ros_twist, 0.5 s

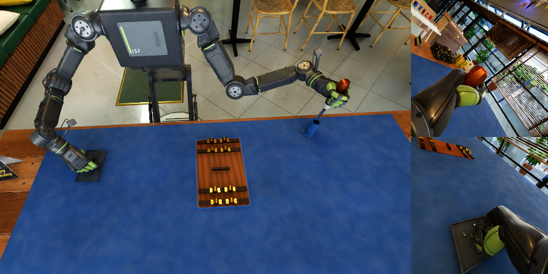R 451 -273 0, -17 18 -97, 73 68 0, 0, tips 18 39 106, 19 52 108, 6 43 71, -10 41 63, -22 39 56. L 404 694 270, 96 -28 2, -27 -96 -8, 0, tips 35 -65 102, 20 -37 69, 6 -36 69, -9 -32 65, -22 -30 63. Base. Camera 860 225 824, -53 0 -85, 4 100 -2

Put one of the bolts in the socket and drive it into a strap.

right_twist: {linear: {x: 0.000, y: 0.000, z: 0.007}, angular: {x: 0.00, y: 0.00, z: 0.00}}
right_gripper: {position: 0.000}
right_thumb: {thumb_x: 0.002, thumb_y: 0.007, thumb_z: -0.003}
right_index: {index_x: 0.002, index_y: -0.007, index_z: -0.003}
right_middle: {middle_x: 0.000, middle_y: 0.000, middle_z: -0.006}
right_ring: {ring_x: 0.000, ring_y: 0.000, ring_z: -0.006}
right_little: {little_x: 0.002, little_y: 0.002, little_z: -0.004}
left_twist: {linear: {x: 0.000, y: 0.000, z: 0.000}, angular: {x: 0.00, y: 0.00, z: 0.00}}
left_gripper: {position: 0.000}
left_thumb: {thumb_x: 0.000, thumb_y: 0.000, thumb_z: 0.000}
left_index: {index_x: 0.000, index_y: 0.000, index_z: 0.000}
left_middle: {middle_x: -0.003, middle_y: 0.000, middle_z: 0.000}
left_ring: {ring_x: 0.000, ring_y: 0.000, ring_z: 0.000}
left_little: {little_x: 0.002, little_y: 0.000, little_z: -0.002}
cmd_vel: {linear: {x: 0.000, y: 0.000}, angular: {z: 0.000}}
